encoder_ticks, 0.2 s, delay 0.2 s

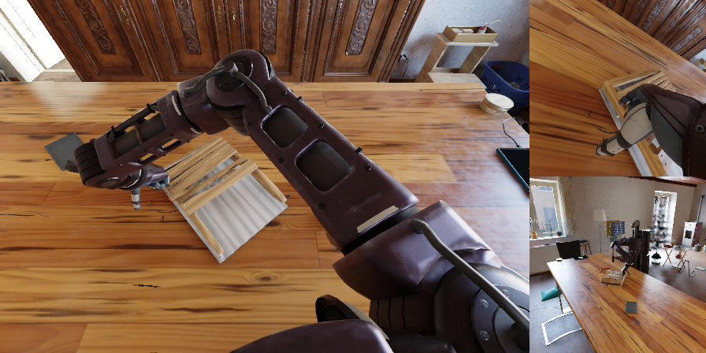R joints 96 -3 -116 82 75 -75 134, 514 101 81, -6 24 -97, 74 -64 -20, 52, tips 13 -5 104, 13 84 105, 5 36 63, -8 34 55, -18 33 50. Torso joints 603. Base. Head -24 53. Camera 119 -30 556, 55 -24 -80, -41 -91 0
3143,2015,731,2976,2897,1196,3570,52,13,-5,104,13,84,105,5,36,63,-8,34,55,-18,33,50,603,0,0,2048,1775,2652

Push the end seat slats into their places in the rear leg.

3139,2011,732,2958,2900,1197,3557,53,13,-5,104,13,85,104,5,36,63,-8,34,56,-18,33,49,603,0,0,2048,1775,2652
